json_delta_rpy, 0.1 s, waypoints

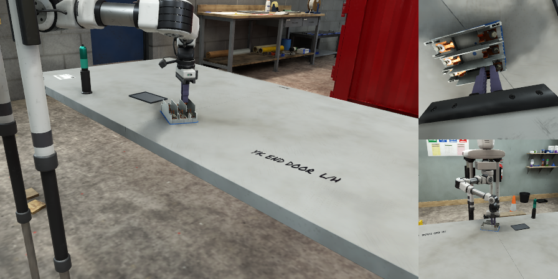R 693 -53 819, 0 2 -100, 42 91 2, 9. Base. Camera -193 -1081 1210, 65 65 -38, 72 -69 4

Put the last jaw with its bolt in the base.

{"arm": {"position": {"x": 0.0, "y": 1.0, "z": -10.0}, "grip": 0.00}, "base": {"forward": 0.1, "left": 0.3, "turn_left": 0.0}}
